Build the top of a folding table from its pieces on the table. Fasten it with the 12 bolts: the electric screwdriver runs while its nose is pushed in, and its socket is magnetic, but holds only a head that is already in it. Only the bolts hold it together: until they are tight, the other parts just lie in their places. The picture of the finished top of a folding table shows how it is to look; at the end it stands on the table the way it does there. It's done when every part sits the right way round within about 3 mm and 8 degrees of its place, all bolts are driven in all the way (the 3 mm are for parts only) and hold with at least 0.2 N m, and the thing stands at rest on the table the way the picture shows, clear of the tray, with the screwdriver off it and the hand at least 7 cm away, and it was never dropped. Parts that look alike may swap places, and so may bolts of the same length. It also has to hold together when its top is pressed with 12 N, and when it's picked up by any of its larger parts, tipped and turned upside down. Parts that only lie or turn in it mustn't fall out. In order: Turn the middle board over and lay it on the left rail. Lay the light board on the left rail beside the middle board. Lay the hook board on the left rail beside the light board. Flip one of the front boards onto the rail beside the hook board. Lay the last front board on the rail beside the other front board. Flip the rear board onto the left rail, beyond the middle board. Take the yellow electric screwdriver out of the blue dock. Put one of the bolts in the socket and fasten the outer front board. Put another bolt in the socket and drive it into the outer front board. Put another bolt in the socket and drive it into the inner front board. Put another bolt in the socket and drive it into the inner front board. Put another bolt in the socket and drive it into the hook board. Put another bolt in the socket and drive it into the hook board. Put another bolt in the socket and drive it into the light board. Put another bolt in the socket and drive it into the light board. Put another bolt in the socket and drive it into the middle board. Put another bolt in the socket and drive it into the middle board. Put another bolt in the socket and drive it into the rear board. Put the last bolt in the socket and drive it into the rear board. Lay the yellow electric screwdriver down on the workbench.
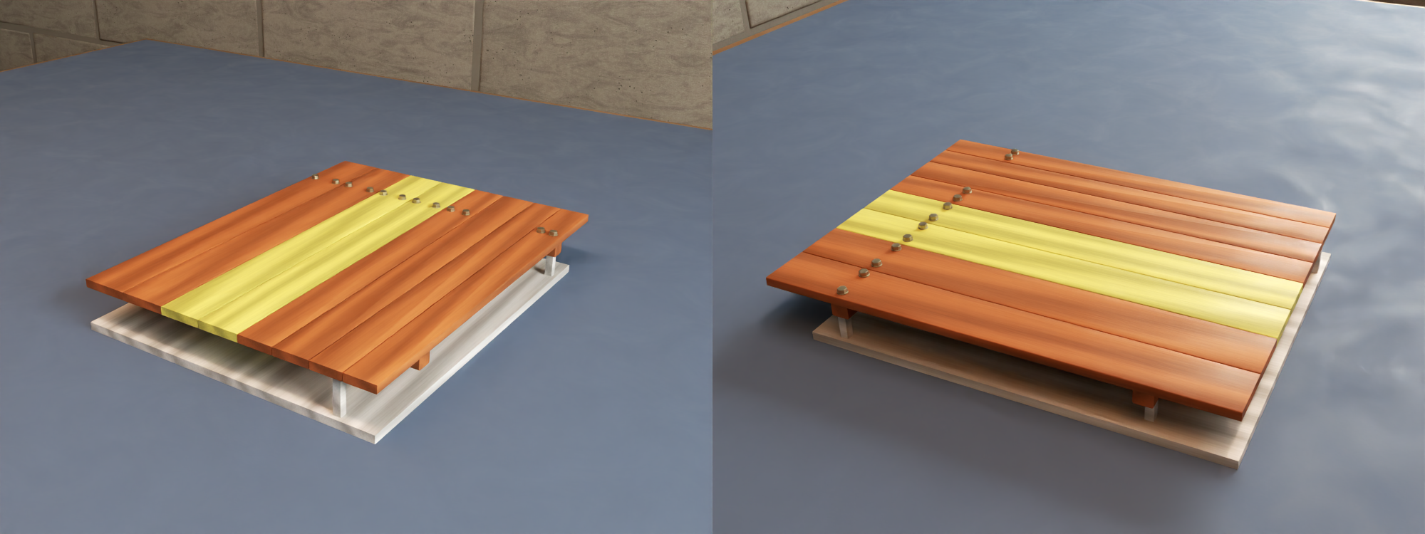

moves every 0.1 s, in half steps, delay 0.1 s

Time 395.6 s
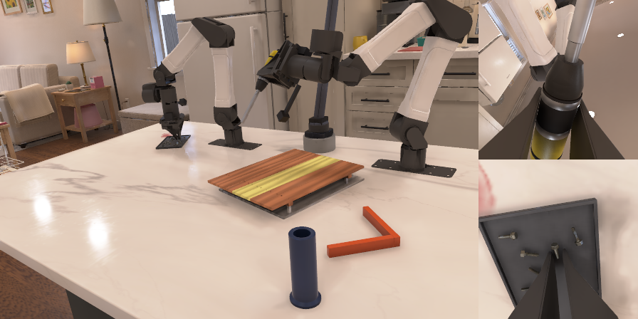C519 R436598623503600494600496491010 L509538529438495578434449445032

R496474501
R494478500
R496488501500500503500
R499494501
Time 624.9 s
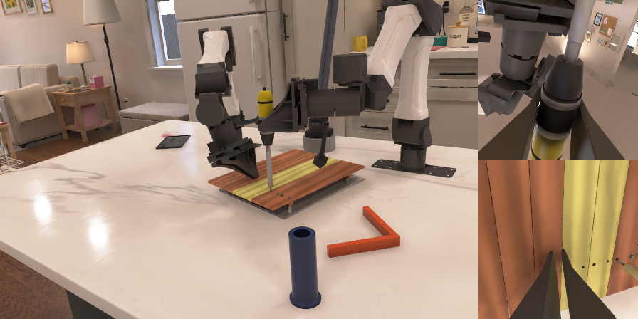C519 R502587484535591479570460442008 L503556460402505520480508402032

L499448504
L497448503
L496450501489500511500
hold
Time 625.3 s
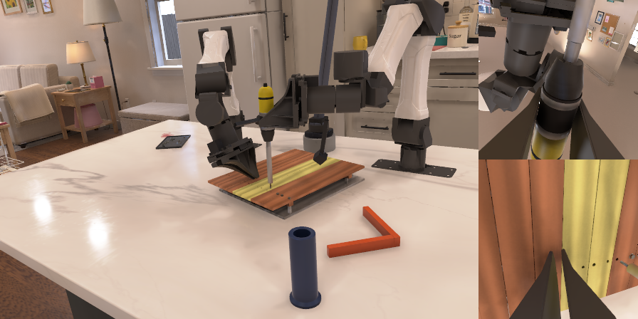C519 R502587484535591479570460442008 L504554461402504520480507402032

hold
hold
hold
hold
hold
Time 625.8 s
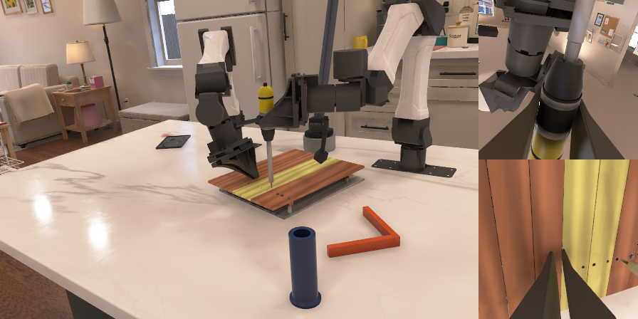C519 R502587484535591479570460442008 L504554462402505520480508402032

hold
hold
hold
hold
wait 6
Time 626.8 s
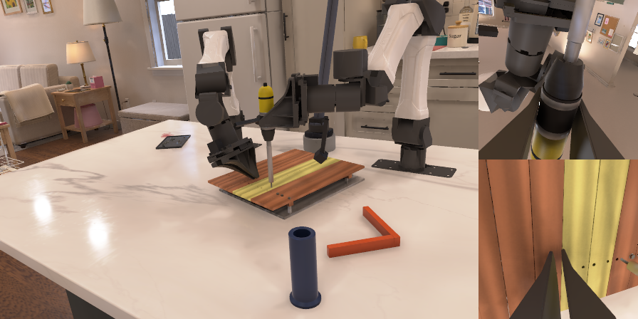C519 R502587484535591479570460442008 L504554462402505520480508402032

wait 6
L492460492
L490466487
L487468487
L489470486
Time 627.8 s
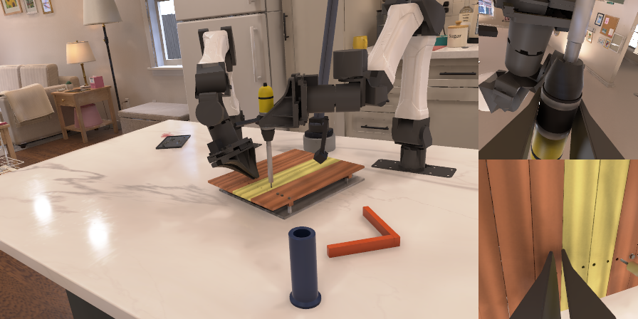C519 R502587484535591479570460442008 L504554461402505520480508402032

L490468487
hold
hold
hold
